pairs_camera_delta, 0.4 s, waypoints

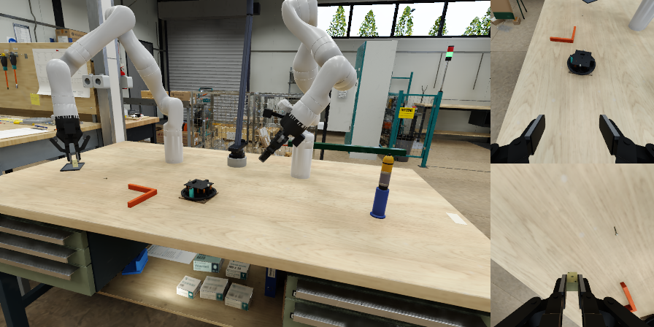R -647 -28 1004, 9 99 14, 79 -15 59, 15. L 68 -31 843, -62 69 38, 26 -27 93, 76. Camera 410, 3 -96 -29

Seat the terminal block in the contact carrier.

R: position x=+152 y=+4 z=-51 rotation rx=-7.2 ry=-10.5 rz=-10.7 grip=-15 | L: position x=+0 y=+0 z=+0
